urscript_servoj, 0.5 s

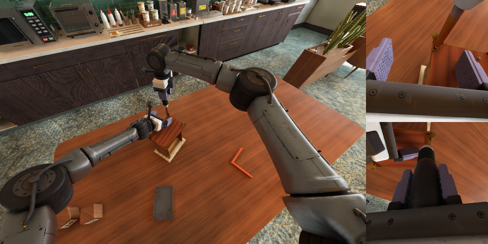R joints 97 22 -93 62 96 -92 -7, 668 -163 365, 0 1 -100, 73 -69 0, 34. L joints 84 6 -114 67 28 -5 -112, 667 -124 212, 50 -74 -46, -83 -56 0, 94. Torso joints 384. Base. Head -27 54. Camera 225 -33 764, 52 -27 -81, -45 -89 0
servoj([1.6846, 0.3875, -1.6220, 1.0767, 1.6714, -1.6051, -0.1270]) # right
rq_move(162) # right
servoj([1.4575, 0.1128, -1.9844, 1.1745, 0.4934, -0.0853, -1.9617]) # left
rq_move(0) # left
set_torso([0.384])
set_base([0.000, 0.000, 0.0000])
set_head([-0.4714, 0.9416])

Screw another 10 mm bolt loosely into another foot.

servoj([1.6729, 0.3896, -1.6223, 1.0813, 1.6637, -1.5934, -0.1252]) # right
rq_move(255) # right
servoj([1.4565, 0.1119, -1.9857, 1.1743, 0.4912, -0.0880, -1.9638]) # left
set_head([-0.4729, 0.9409])
